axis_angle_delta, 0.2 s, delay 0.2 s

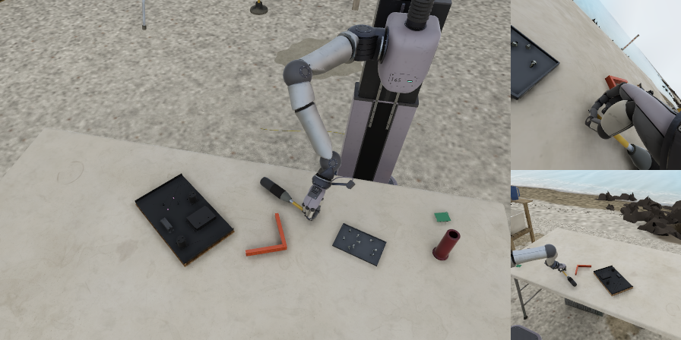R 540 -226 12, 14 6 -99, 87 -48 10, 0, tips 15 35 90, 16 44 91, 6 37 57, -8 34 51. Base. Camera 1311 -244 1125, -64 -15 -76, -21 98 -1

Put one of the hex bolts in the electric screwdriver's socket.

position: 0.2 0.0 0.2; rotation: -0.06 -1.00 0.07 8.0; thumb: 0.0 0.1 0.0; index: 0.0 0.0 0.0; middle: 0.0 0.0 0.0; ring: 0.0 0.0 0.0
base: 0.0 0.0 0.0
